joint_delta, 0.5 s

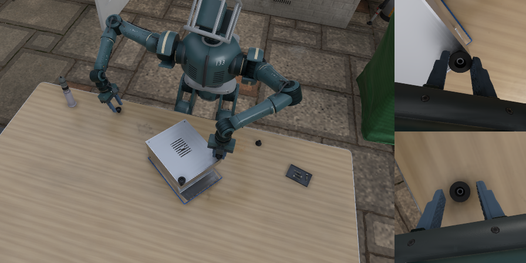R joints 81 112 -102 116 -73 66 -83, 251 -446 46, 7 36 -93, 98 -19 0, 48. L joints 118 31 -120 95 -67 74 54, 483 150 169, 0 0 -100, 0 100 0, 32. Torso joints 316. Base. Camera 1210 154 1332, -58 -9 -81, -23 97 6

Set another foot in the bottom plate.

R487488473492494463491500 L500500500500500500500514
